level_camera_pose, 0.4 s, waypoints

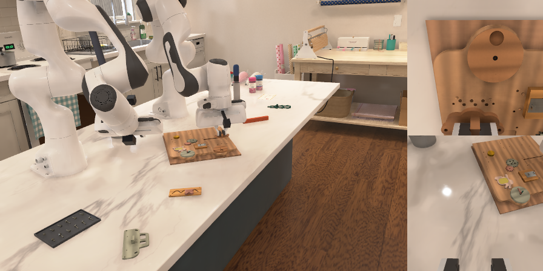R -244 395 1106, 8 64 76, 100 -3 -9, 29. L 42 496 1357, 0 100 -1, -98 0 -19, 7. Camera 567, -2 35 94, 100 6 0
R439599526508564576600497491029 L511624589500600499402500481007

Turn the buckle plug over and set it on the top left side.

R418603514506576565600500491029 L510625589500600500402500481000
